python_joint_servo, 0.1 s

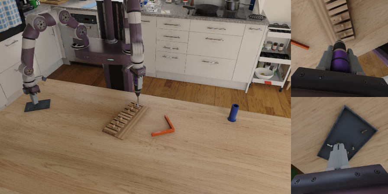R joints 22 41 37 78 2 20 -5, 455 -345 30, 7 -2 -100, 32 95 1, 2. L joints 23 2 41 107 1 30 111, 345 304 180, 1 0 -100, -71 -71 -1, 36. Torso joints 705. Base. Camera 1396 602 876, -79 -19 -58, -23 97 0
right.servo_j([0.381, 0.714, 0.649, 1.359, 0.032, 0.352, -0.079])
right.gripper.move(0.002)
left.servo_j([0.394, 0.031, 0.716, 1.865, 0.022, 0.522, 1.944])
left.gripper.move(0.036)
torso.move(0.705)
base.move(0.000, 0.000, 0.000)

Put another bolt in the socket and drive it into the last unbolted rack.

right.servo_j([0.345, 0.639, 0.643, 1.414, 0.043, 0.397, -0.027])
right.gripper.move(0.000)
left.servo_j([0.394, 0.038, 0.721, 1.862, 0.023, 0.514, 1.942])
left.gripper.move(0.026)
